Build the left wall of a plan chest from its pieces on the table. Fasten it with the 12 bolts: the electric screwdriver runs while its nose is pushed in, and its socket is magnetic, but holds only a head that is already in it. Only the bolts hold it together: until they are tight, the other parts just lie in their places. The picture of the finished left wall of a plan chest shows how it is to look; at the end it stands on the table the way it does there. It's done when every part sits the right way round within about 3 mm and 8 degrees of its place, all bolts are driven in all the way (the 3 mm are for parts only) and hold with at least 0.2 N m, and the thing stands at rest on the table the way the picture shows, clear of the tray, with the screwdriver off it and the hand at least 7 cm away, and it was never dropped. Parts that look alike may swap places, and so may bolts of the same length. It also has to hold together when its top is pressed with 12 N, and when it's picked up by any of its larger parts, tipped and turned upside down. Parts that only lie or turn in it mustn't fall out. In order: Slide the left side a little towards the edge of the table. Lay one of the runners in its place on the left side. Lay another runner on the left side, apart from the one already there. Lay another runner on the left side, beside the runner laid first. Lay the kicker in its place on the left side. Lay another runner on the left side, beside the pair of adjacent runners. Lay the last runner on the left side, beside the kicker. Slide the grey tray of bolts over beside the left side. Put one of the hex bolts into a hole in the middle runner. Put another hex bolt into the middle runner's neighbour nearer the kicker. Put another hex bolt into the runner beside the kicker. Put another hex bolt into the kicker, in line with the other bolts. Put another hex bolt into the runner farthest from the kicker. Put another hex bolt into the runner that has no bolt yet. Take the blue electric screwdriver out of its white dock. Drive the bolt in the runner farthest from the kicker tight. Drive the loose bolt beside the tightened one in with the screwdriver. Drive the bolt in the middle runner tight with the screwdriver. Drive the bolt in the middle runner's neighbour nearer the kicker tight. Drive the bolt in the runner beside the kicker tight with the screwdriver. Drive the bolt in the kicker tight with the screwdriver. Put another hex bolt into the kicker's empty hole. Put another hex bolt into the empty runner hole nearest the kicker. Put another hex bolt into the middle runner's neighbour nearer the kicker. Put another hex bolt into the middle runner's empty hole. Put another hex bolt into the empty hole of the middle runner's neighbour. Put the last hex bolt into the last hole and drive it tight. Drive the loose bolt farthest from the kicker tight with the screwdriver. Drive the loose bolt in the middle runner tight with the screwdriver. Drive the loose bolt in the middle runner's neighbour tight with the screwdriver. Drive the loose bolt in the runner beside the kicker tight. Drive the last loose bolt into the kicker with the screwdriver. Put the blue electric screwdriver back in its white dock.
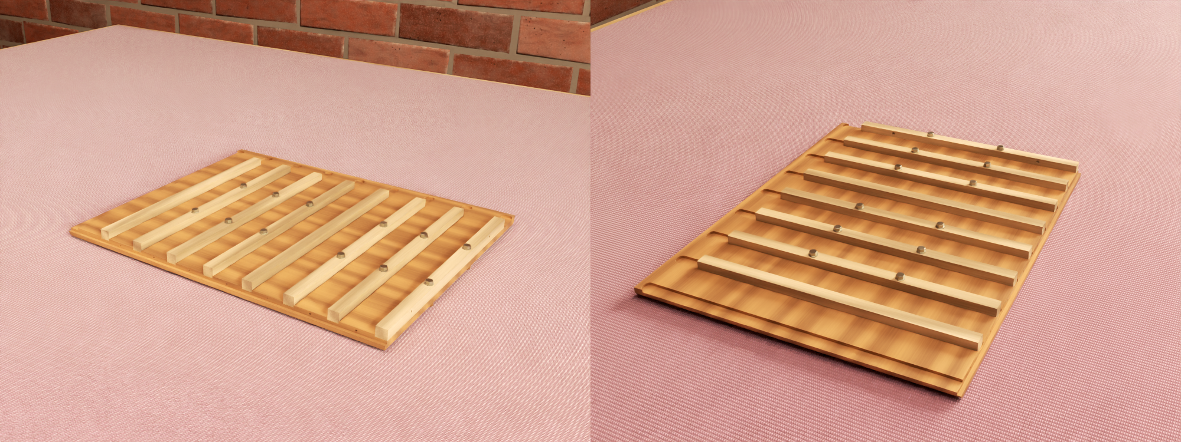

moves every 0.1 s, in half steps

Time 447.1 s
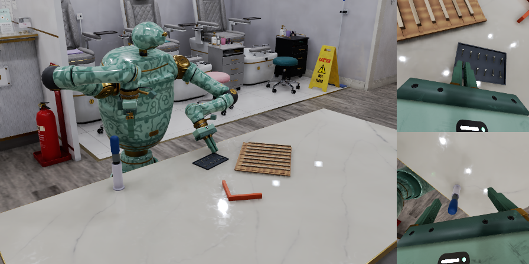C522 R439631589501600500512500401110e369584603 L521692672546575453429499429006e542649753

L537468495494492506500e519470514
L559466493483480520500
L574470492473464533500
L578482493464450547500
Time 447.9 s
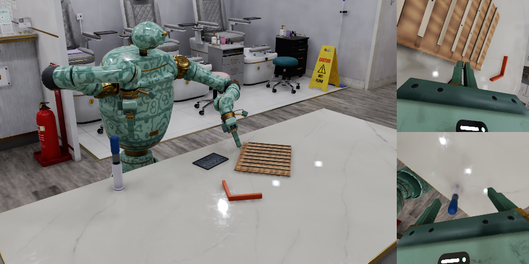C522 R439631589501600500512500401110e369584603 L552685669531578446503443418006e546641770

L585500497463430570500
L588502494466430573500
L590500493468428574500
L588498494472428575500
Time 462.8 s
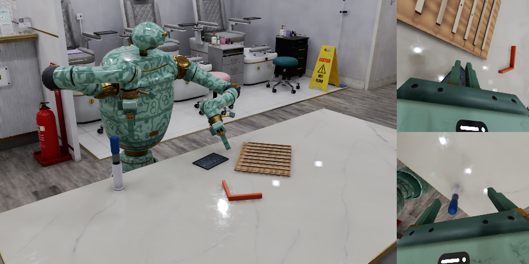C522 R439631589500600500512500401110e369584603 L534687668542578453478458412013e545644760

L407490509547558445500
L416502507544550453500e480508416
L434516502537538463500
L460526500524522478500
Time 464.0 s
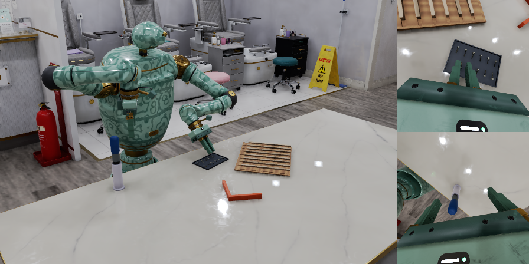C522 R439631589501600500512500401110e369584603 L517692669552576460439499421013e540648742

hold
hold
hold
hold
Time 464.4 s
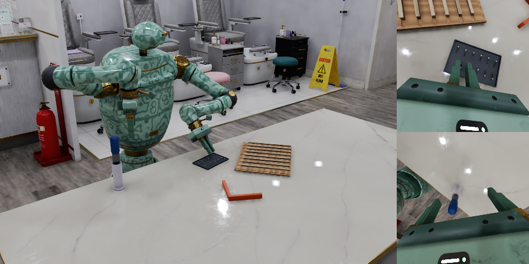C522 R439631589501600500512500401110e369584603 L517692669552576460439499421013e540648742

hold
hold
hold
hold
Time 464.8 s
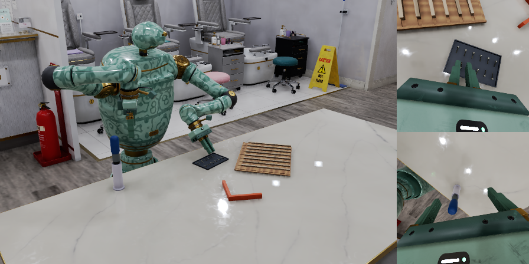C522 R439631589501600500512500401110e369584603 L517692669552576460439499421013e540648742

hold
hold
hold
hold
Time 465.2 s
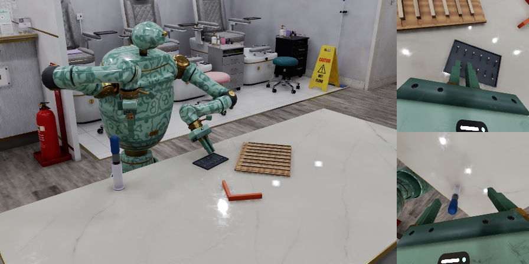C522 R439631589501600500512500401110e369584603 L517692669552576460439499421013e540648742

hold
hold
hold
hold
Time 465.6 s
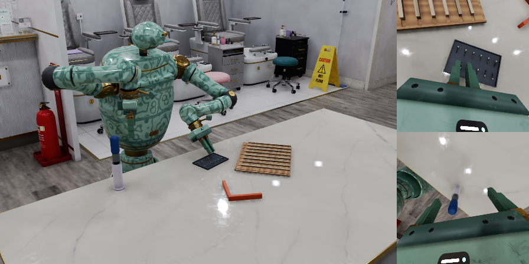C522 R439631589501600500512500401110e369584603 L517692669552576460439499421013e540648742

hold
hold
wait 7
L502506501500504500500
L504514499500510500500
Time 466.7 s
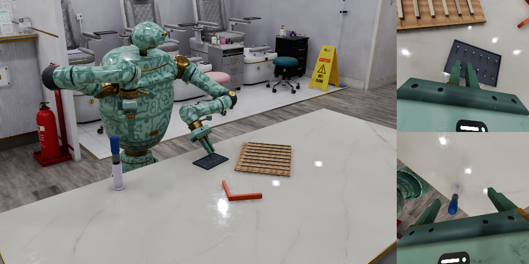C522 R439631589501600500512500401110e369584603 L517693669551576459438499421013e540648742

L504518499500512500500
L502520501500510500500
L502514501
hold
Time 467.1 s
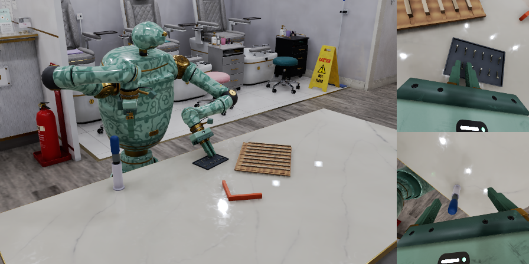C522 R439631589501600500512500401110e369584603 L518697669548576456433499426013e541648745

L499502502
L497502501500500500487
hold
L500500500
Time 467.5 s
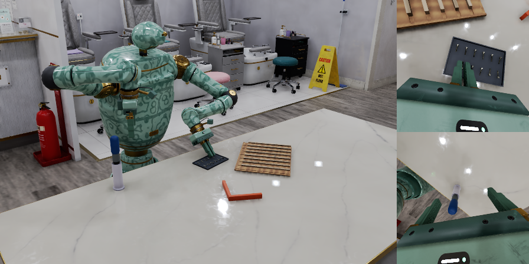C522 R439631589501600500512500401110e369584603 L518697669548576456433500426006e541648745

hold
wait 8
L500496500
L500492500
L500482500e508488496
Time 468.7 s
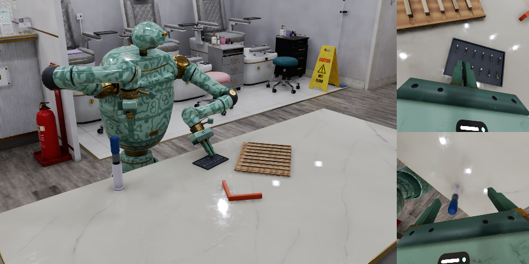C522 R439631589501600500512500401110e369584603 L518696669548576456433499426006e541648745

L502472501
L511466504
L527466508497498501500
L550466514490488512500
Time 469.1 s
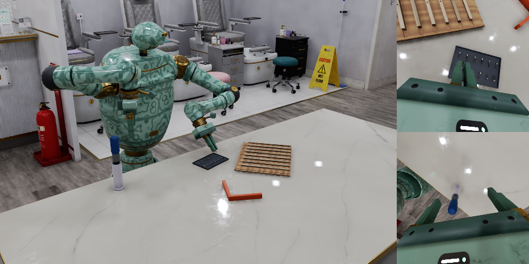C522 R439631589501600500512500401110e369584603 L522689670548576456434497425006e544644746

L576464520478474523500
L588472521467460538500e523464593
L592486521459446550500
L596496520456438560500
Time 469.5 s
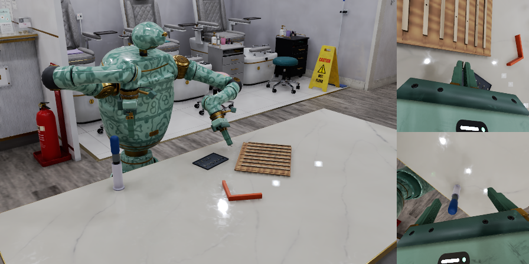C522 R439631589501600500512500401110e369584603 L542684674540578451470461413006e548637765

L600500521455434563500
L598500522457432564500
L593500523460432567500
L591500522464432568500e495480542
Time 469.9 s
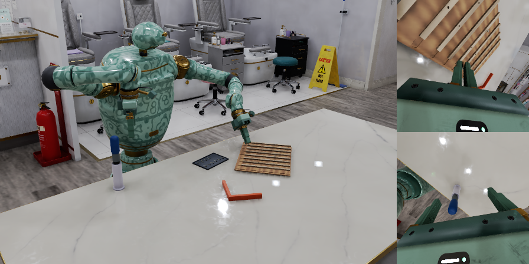C522 R439631589501600500512500401110e369584603 L563685679527578444540438432006e547634781

L594500521468434569500
L596500522469434572500
L596502522473434573500
L590502522478438569500
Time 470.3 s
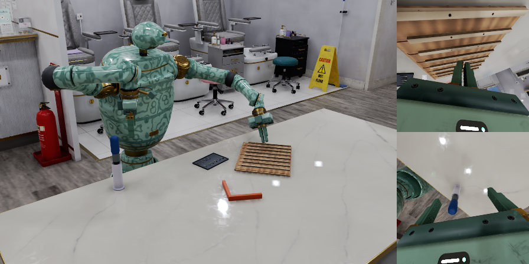C522 R439631589501600500512500401110e369584603 L584685683514577437591466478006e547632784

L579502523482444564500
L555512517488460546500
L528524511494478525500
L509524505
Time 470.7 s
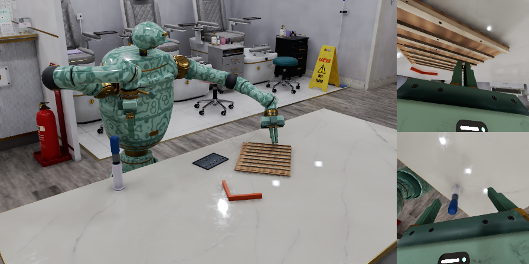C522 R439631589501600500512500401110e369584603 L594689687507575434600494504006e547634780

L502512501499498502500
L498504499
hold
hold
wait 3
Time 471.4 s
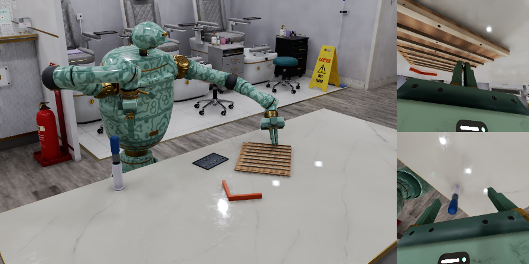C522 R439631589501600500512500401110e369584603 L594690686507575434600495505006e547635779

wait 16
L501500496
L500504485499500502500
L500508481
L499512483
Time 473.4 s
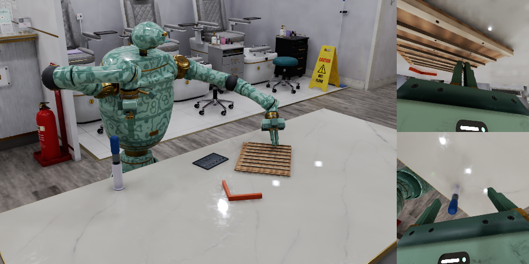C522 R439631589501600500512500401110e369584603 L594691684506575434600496504006e547636777

L499510489
L499506496
hold
L500502500
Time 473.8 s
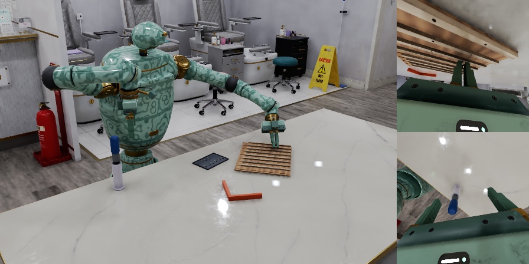C522 R439631589501600500512500401110e369584603 L594693682506575434600496505006e547637775

hold
L498502499
hold
L499502502
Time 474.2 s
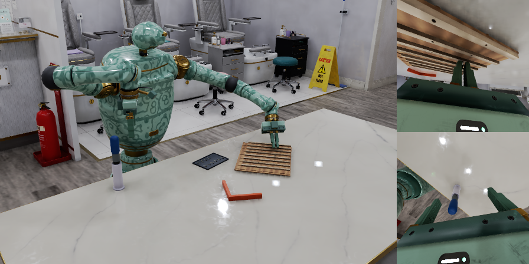C522 R439631589501600500512500401110e369584603 L594693682507575434600495505006e547637775

L499504502
L499506502
hold
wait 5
L499504504
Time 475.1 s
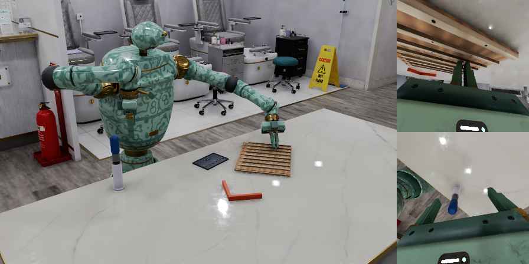C522 R439631589501600500512500401110e369584603 L594693682507574433600495505006e547637775

L497500503
L497494501
hold
L500496500499500502500
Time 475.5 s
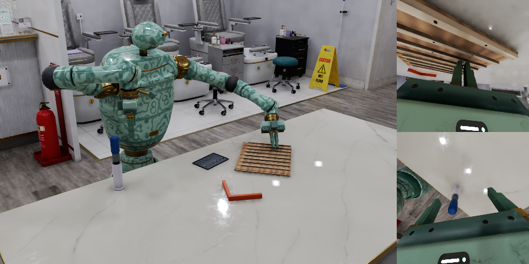C522 R439631589501600500512500401110e369584603 L594693683506575434600495505006e547637775

hold
L501500498500500500500
L500500500
hold
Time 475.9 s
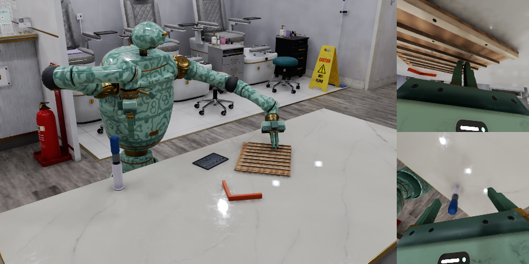C522 R439631589501600500512500401110e369584603 L594693682506575434600496505006e547637775

L499500502
hold
L497502501
hold
L497504501
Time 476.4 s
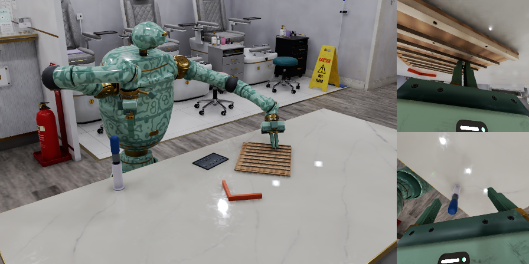C522 R439631589501600500512500401110e369584603 L594693682506575434600496505006e547637775

hold
hold
hold
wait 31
L500500500
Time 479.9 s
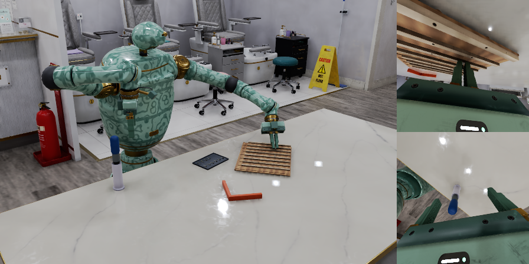C522 R439631589500600500512500401110e369584603 L594694682506575434600496505006e547637775

hold
L499502502
hold
L500500500500500500514
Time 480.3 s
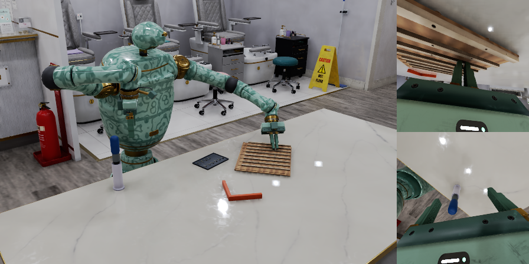C522 R439631589501600500512500401110e369584603 L594694683506575434600496505007e547638775

L500500500500500500507
hold
L498498499
L500492500
